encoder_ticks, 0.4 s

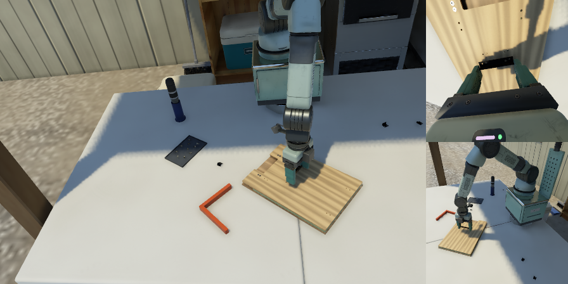R joints -13 53 -10 106 21 22 -67, 464 8 820, 0 0 -100, -81 59 0, 71. Camera 1205 -51 1654, -72 -19 -67, -10 98 -16
1905,2653,1933,3256,2290,2303,1283,71

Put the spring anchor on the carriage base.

1922,2661,1941,3270,2295,2282,1278,68
